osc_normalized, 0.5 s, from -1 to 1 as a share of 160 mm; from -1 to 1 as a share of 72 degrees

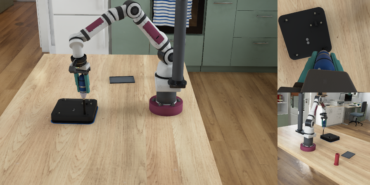R 393 143 165, -6 -15 -99, -94 33 1, 34. Camera 144 1802 893, 0 -91 -41, -100 0 1

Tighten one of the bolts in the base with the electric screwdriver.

[-0.001, 0.003, -0.001, 0.000, 0.000, 0.000, 1.00]
